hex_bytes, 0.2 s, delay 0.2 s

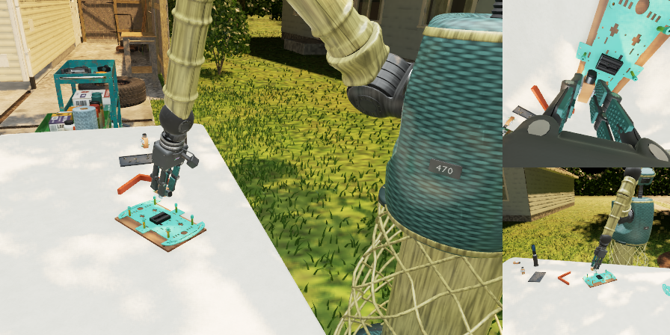R -240 490 988, -26 94 24, -59 4 -81, 25. Base. Camera 599, 1 40 92, 100 -3 0

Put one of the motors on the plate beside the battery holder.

80B7FC8538007FE822DF6800800800
